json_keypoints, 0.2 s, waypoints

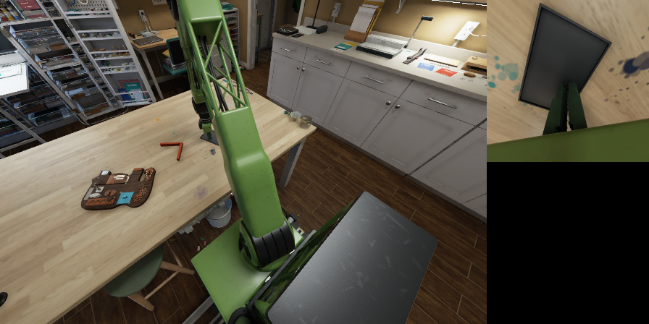R 707 -186 6, 1 -1 -100, -87 50 -1, 6. Base. Camera -2 145 710, 48 -41 -78, -65 -76 0
{"arm": {"points": [706.2, -185.8, 125.5, 718.3, -192.9, 5.6, 695.8, -180.1, 5.4]}, "base": [0.0, 0.0, 0.000]}

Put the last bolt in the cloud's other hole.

{"arm": {"points": [705.8, -186.3, 125.5, 713.5, -194.2, 5.6, 699.3, -180.1, 5.4]}}
